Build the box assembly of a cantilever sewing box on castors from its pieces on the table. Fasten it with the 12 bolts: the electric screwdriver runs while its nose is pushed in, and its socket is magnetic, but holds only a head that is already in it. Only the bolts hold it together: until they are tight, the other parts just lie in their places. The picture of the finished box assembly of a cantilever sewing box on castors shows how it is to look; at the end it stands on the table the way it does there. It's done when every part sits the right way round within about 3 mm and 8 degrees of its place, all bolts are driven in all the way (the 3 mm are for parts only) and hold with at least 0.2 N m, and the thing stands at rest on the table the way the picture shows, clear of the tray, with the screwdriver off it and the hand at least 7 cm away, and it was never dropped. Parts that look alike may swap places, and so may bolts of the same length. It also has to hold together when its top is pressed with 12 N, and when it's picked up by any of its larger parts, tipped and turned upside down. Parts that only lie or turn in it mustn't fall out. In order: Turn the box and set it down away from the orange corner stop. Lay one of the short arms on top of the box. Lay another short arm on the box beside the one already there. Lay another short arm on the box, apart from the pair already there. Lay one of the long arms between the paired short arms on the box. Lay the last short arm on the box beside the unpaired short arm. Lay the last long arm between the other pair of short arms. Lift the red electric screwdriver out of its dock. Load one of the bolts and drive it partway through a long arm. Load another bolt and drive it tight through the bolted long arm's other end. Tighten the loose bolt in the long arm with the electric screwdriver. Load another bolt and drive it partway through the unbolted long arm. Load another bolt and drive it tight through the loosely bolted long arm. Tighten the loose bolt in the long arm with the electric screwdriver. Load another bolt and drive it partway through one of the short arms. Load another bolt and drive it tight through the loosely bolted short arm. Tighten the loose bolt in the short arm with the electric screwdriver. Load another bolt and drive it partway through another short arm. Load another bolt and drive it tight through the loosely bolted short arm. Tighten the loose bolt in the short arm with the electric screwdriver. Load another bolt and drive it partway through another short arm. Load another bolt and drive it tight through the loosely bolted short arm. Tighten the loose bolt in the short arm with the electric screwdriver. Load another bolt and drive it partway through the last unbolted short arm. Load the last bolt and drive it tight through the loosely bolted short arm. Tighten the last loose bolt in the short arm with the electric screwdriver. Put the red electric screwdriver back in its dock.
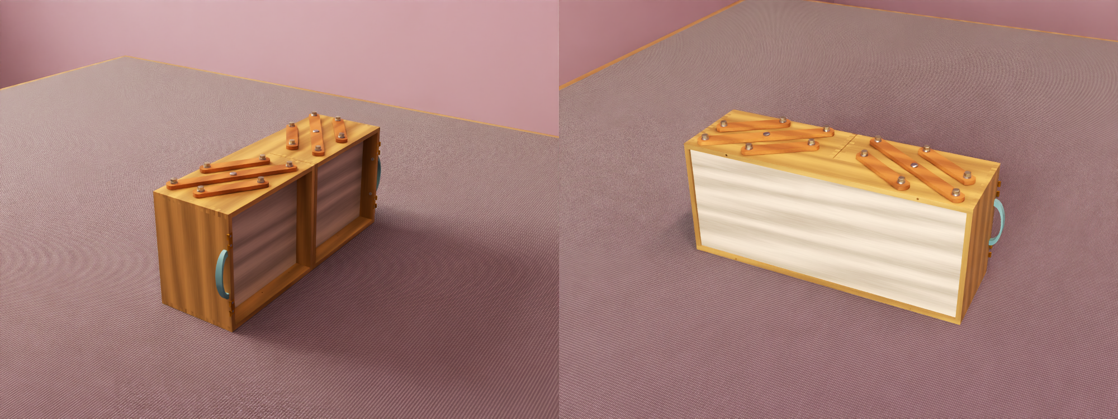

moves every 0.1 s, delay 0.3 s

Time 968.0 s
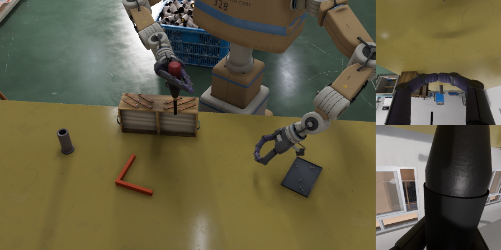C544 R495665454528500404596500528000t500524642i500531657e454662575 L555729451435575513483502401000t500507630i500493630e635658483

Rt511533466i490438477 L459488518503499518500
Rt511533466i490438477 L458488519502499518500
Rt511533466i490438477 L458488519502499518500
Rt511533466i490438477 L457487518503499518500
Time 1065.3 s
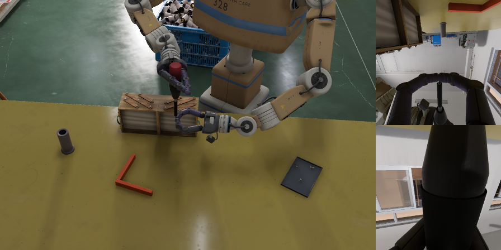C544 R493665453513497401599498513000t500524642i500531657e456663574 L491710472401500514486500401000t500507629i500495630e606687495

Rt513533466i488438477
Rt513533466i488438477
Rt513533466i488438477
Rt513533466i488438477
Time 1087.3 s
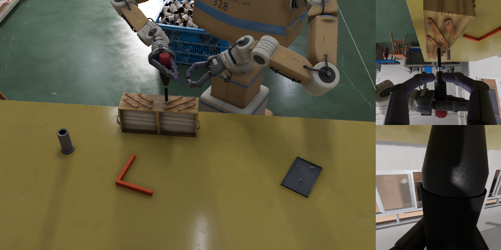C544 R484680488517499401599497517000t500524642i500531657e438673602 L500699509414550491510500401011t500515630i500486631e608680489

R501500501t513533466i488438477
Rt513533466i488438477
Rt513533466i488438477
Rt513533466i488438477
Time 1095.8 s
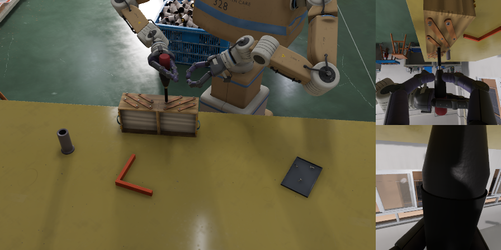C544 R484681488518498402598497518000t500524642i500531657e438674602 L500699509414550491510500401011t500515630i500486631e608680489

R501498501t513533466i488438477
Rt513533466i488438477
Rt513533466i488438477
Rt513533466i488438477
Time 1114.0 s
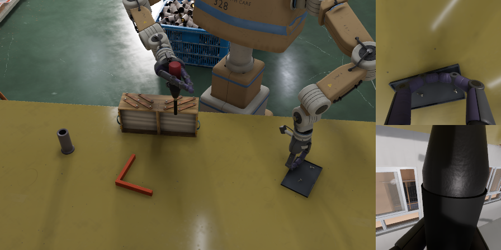C544 R495665454528499404596497528000t500524642i500531657e454662575 L597754459505600494575500566000t500508630i500494630e636658483

Rt513533466i487438477 L500497502
Rt513533466i487438477 L500495502
Rt513533466i487438477 L500490501e497492497
Rt513533466i487438477 L499484501
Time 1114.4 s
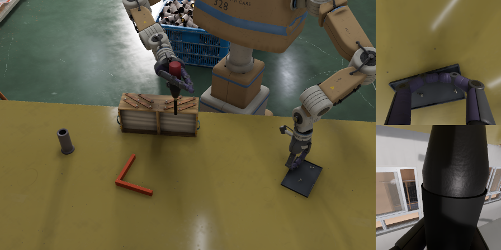C544 R495665454528499404596497528000t500524642i500531657e454662575 L598754459506600494575500566000t500508630i500494630e637663485

Rt513533466i487438477 L499482501e498486495
Rt513533466i487438477 L500485502
Rt513533466i487438477 L500490501
Rt513533466i487438477
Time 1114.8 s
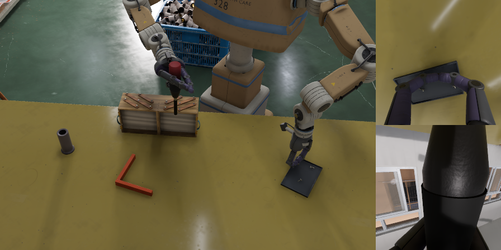C544 R495665454528499404596497528000t500524642i500531657e454662575 L597749459505600494575500566000t500507630i500494630e637660485

Rt513533466i487438477
Rt513533466i487438477
Rt513533466i487438477
Rt513533466i487438477
Rt513533466i487438477
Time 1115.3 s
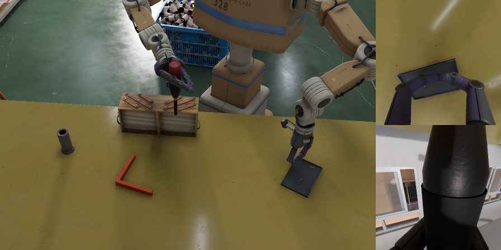C544 R495665454528499404596497528000t500524642i500531657e454662575 L597747459505600494575500566000t500507630i500494630e638658484

Rt513533466i487438477
Rt513533466i487438477
Rt513533466i487438477 Li500504498
Rt513533466i487438477
Rt513533466i487438477
Rt513533466i487438477
Rt513533466i487438477
Rt513533466i487438477 L500496502500501500500
Rt513533466i487438477 L499494502500502500500e495494497
Rt513533466i487438477 L495490502500507499500
Rt513533466i487438477 L490488503500513499500e488488494
Rt513533466i487438477 L483487505501522498500e483484493
Rt513533466i487438477 L478487505502530498500e476481491
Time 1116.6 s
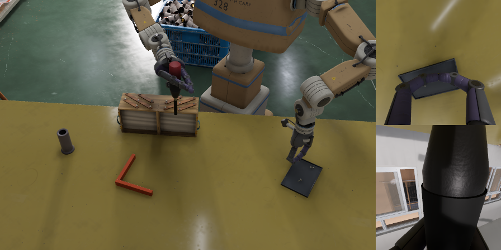C544 R495665454528499404596497528000t500524642i500531657e454662575 L597746459506600494576500565000t500508630i500494631e638657484

Rt513533466i487438477 L474488505502535498500e472481492
Rt513533466i487438477 L473489506502537497500e470481493
Rt513533466i487438477 L471488506502539498500
Rt514533466i487438477 L472489506502539498500
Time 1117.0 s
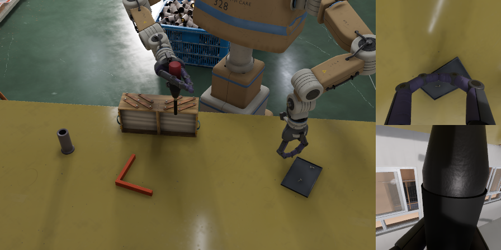C544 R495665454528499404596497528000t500524642i500531657e454662575 L590741460506600494594497534000t500508630i500494631e632650481

R500495502t514533466i487438477 L471488505502539500500e477489498
Rt514533466i487438477e502495498 L471489505501539503500
Rt514533466i487438477 L472488505500539507500e495493500
Rt514533466i487438477 L472487505500539511500
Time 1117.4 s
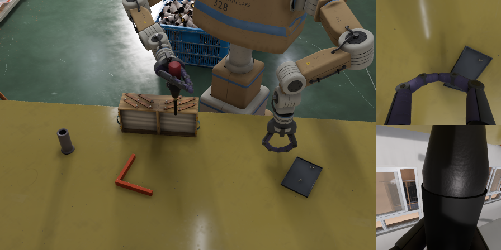C544 R495665454528499404596497528000t500524642i500531657e454662575 L578737462505600494598494479000t500508630i500494631e622644478

R501502503501500500500t514533466i487438477 L474492507499540513500
Rt514533466i487438477 L474490505497539515500
Rt514533466i487438477 L474489505494539516500
Rt514533466i487438477 L473488505492539517500
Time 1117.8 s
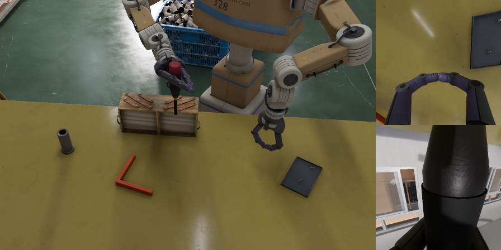C544 R495665454528499404596497528000t500524642i500531657e454661574 L566733463490599495571503430000t500508630i500494631e619640478

Rt514533466i487438477 L473488506491535517500
Rt514533466i487438477 L473489506492529518500
Rt514533466i487438477 L473489506493522518500
Rt514533466i487438477 L473490506495515518500
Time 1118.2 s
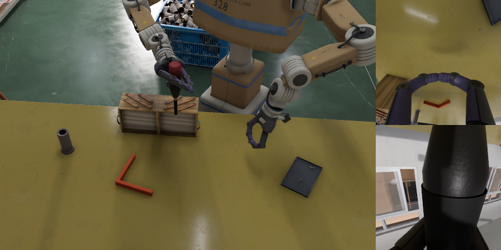C544 R495665454527499404596497527000t500524642i500531657e454662575 L554729464467594498521506403000t500508630i500494631e625641479

Rt514533466i487438477 L473490506498508518500
Rt514533466i487438477 L474491506501504518500
Rt514533466i487438477 L473491505503501518500
Rt514533466i487438477 L473491505503500518500
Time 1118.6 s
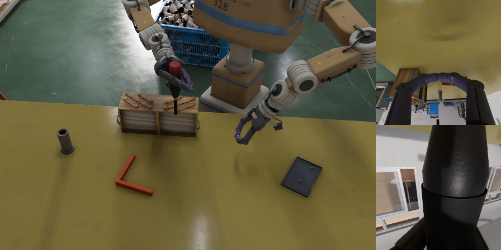C544 R495665454527499404596497528000t500524642i500531657e454662575 L542725466445583503492498400000t500508630i500494631e629644480

Rt514533466i487438477 L472491506503501518500
Rt514533466i487438477 L472492506503501519500
Rt514533466i487438477 L472492506503500518500
Rt514533466i487438477 L473492505503500518500
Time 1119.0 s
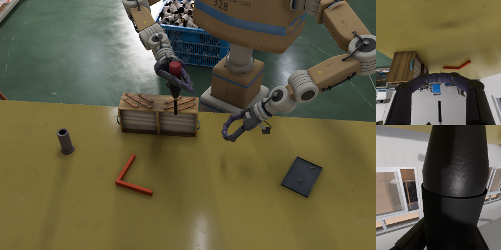C544 R495665454527499404596497527000t500524642i500531657e454662575 L530722468426567507490498401000t500508630i500494631e631650480

Rt514533466i487438477 L472492505503501518500
Rt514533466i487438477 L472491505503500518500
Rt514533466i487438477 L472490506503500518500
Rt514533466i487438477 L473491506503501518500
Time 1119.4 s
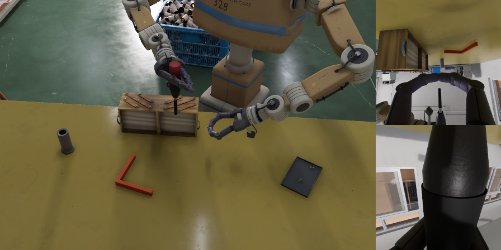C544 R495665454527499404596497527000t500524642i500531657e454662575 L517718469411545510488499401000t500508630i500494631e628659481

Rt514533466i487438477 L473491506503501517500
Rt514533466i487438477 L473491506503500517500
Rt514533466i487438477 L474492506502500515500
Rt514533466i487438477 L476494505502500511500
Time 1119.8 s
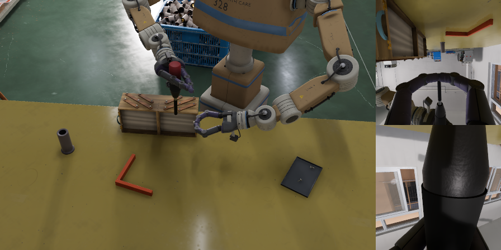C544 R495665454527499404596497527000t500524642i500531657e454662575 L505714470403521513487500401000t500508630i500495630e621669484

Rt514533466i487438477 L480495505501499507500
Rt514533466i487438477 L484497505501499504500
Rt514533466i487438477 L489497503
Rt514533466i487438477 L493498503
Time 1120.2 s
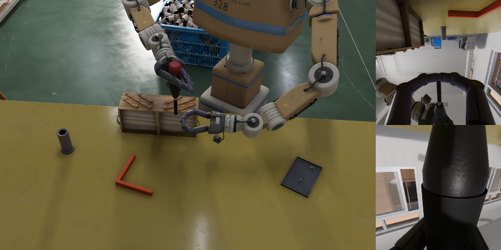C544 R495665454527499404596497527000t500524642i500531657e454662575 L495711472401503514486500401000t500508630i500495630e610679488

Rt514533466i487438477 L497498502
Rt514533466i487438477
Rt514533466i487438477 L500498501499500500500
Rt514533466i487438477
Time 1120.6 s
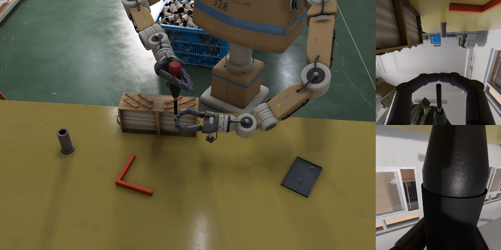C544 R495665454527499404596497527000t500524642i500531657e454662575 L490711473401500514486501401000t500508630i500495630e605681490

Rt514533466i487438477
Rt514533466i487438477 L501499502
Rt514533466i487438477
Rt514533466i487438477
Rt514533466i487438477
Rt514533466i487438477
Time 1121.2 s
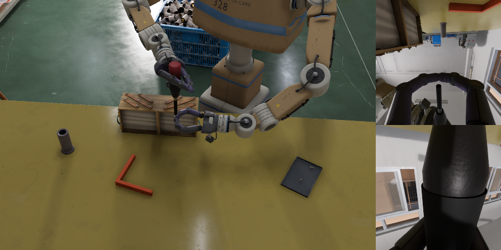C544 R495665454527499404596497527000t500524642i500531657e454662575 L490711472401500514486500401000t500508630i500495630e605681490

Rt514533466i487438477
Rt514533466i487438477
Rt514533466i487438477
Rt514533466i487438477
Rt514533466i487438477
Rt514533466i487438477
Rt514533466i487438477
Rt514533466i487438477
Rt514533466i487438477
Rt514533466i487438477
Rt514533466i487438477
Rt514533466i487438477
Rt514533466i487438477
Rt514533466i487438477
Rt514533466i487438477
Rt514533466i487438477
Rt514533466i487438477
Rt514533466i487438477
Rt514533466i487438477
Rt514533466i487438477
Rt514533466i487438477
Rt514533466i487438477
Rt514533466i487438477
Rt514533466i487438477
Rt514533466i487438477
Rt514533466i487438477
Rt514533466i487438477
Rt514533466i487438477
Rt514533466i487438477
Rt514533466i487438477
Rt514533466i487438477
Rt514533466i487438477
Rt514533466i487438477
Rt514533466i487438477
R501498501501499500500t514533466i487438477
R502499502501496500500t514533466i487438477
R504499503501492500500t514533466i487438477
R506501504500487500500t514533466i487438477
R507501504500484500500t514533466i487438477
R507502505501483500500t514533466i487438477
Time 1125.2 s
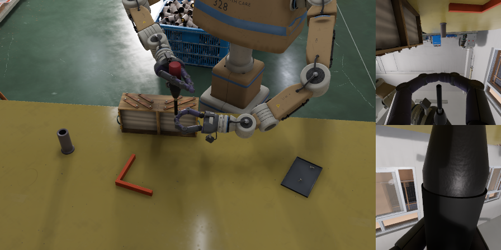C544 R496665454531499405595497531000t500524642i500531657e454661574 L490711472401500514486500401000t500508630i500495630e605681490

R506501505501484501500t514533466i487438477
R505501505501486501500t514533466i487438477
R505500504501489500500t514533466i487438477
R503499503501493500500t514533466i487438477
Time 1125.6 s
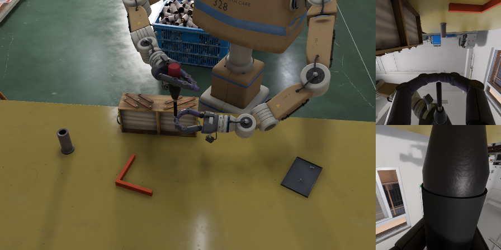C544 R499666456551498414586497551000t500524642i500531657e455660573 L490711472401500514486500401000t500508630i500495630e605681490

Rt514533466i487438477 L500497502
Rt514533466i487438477
Rt514533466i487438477
Rt514533466i487438477
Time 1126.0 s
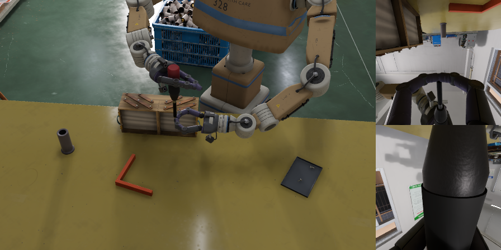C544 R501667457562499422578497562000t500524642i500531657e458659571 L490711472401500514486500401000t500508630i500495630e605681490

Rt514533466i487438477
Rt514533466i487438477
Rt514533466i487438477
Rt514533466i487438477
Rt514533466i487438477
Rt514533466i487438477
Rt514533466i487438477
Rt514533466i487438477
Rt514533466i487438477
Rt514533466i487438477
Rt514533466i487438477
Rt514533466i487438477
Rt514533466i487438477
Rt514533466i487438477
Rt514533466i487438477
Rt514533466i487438477
Rt514533466i487438477
Rt514533466i487438477
Rt514533466i487438477
R501499502t514533466i487438477
Rt514533466i487438477
R501499503t514533466i487438477
R501499503500499501500t514533466i487438477
R501500503500498501500t514533466i487438477
R502499503500497500500t514533466i487438477 Lt500499500
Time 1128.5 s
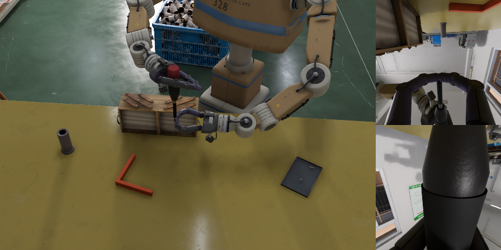C544 R501667456562499422578497562000t500524642i500531657e458659570 L490711473401500514486500401000t500508630i500495630e605681490

R502499504501496500500t514533466i487438477
R502498504501496500500t514533466i487438477 Li500503497
Rt514533466i487438477
R499498502500501500500t514533466i487438477
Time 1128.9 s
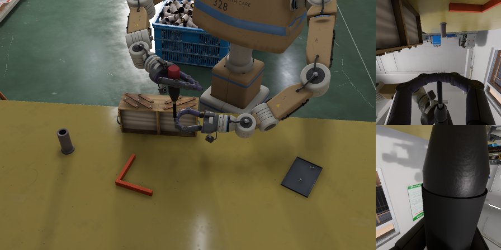C544 R501668457564499423577497564000t500524642i500531657e459659570 L490711473401500514486500401000t500508630i500494631e605681490

R498498501500504501500t514533466i487438477 Lt500498499i500502500
R497498501500506501500t514533466i487438477
R497498500500507500500t514533466i487438477
R498498501501506500500t514533466i487438477
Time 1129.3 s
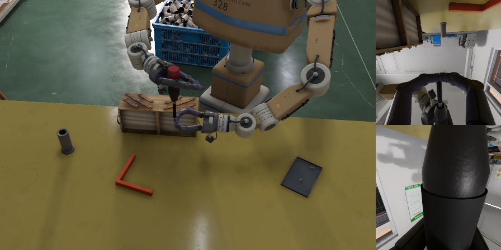C544 R502668457566499425575497566000t500524642i500531657e460659569 L490711472401500514486500401000t500508630i500496629e605681490

R499498502501505500500t514533466i487438477
Rt514533466i487438477 L501499501i500502499
R500498503500499501500t514533466i487438477
R501497503500497501500t514533466i487438477 Lt500498499
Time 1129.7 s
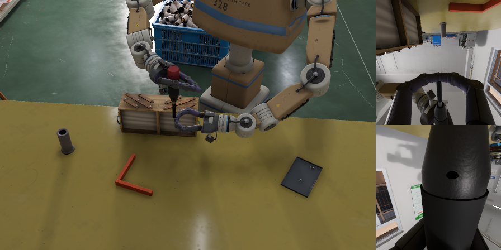C544 R500668456560499420580497560000t500524642i500531657e458660571 L490711472401500514486500401000t500507630i500496630e605681490

R502497503500495500500t514533466i487438477 L500498502
R503498503501496500500t514533466i487438477
Rt514533466i487438477
R501498502t514533466i487438477
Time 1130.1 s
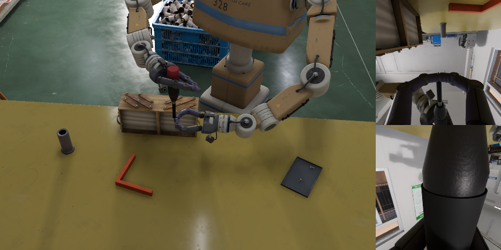C544 R500668456559499420580497559000t500524642i500531657e457660572 L490711472401500514486500401000t500507630i500496630e605681490

Rt514533466i487438477
R501496502t514533466i487438477
R501495502t514533466i487438477
R500493502t514533466i487438477
R500491502t514533466i487438477
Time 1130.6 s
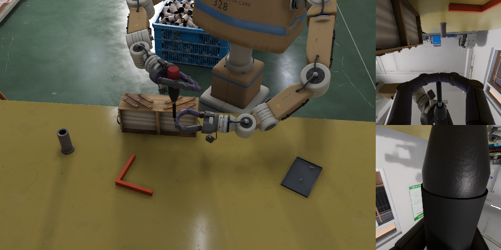C544 R501668457562499422578497562000t500524642i500531657e458659571 L490711472401500514486500401000t500507630i500496630e605681490

R500490503t514533466i487438477
R500491503t514533466i487438477
R500493502t514533466i487438477
R501495502t514533466i487438477
